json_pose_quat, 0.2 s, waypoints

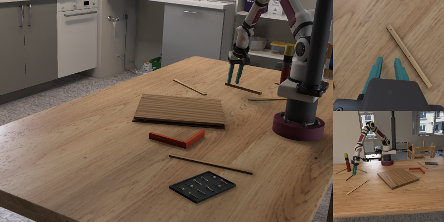R 371 -333 44, 20 -27 -94, -80 -60 0, 25. Camera -309 1556 567, 44 -84 -32, -87 -49 6
{"arm": {"position": [0.371, -0.333, 0.044], "rotation": [0.075, 0.881, -0.441, 0.152], "gripper": 0.025}}

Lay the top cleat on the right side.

{"arm": {"position": [0.371, -0.335, 0.043], "rotation": [0.075, 0.886, -0.433, 0.149]}}
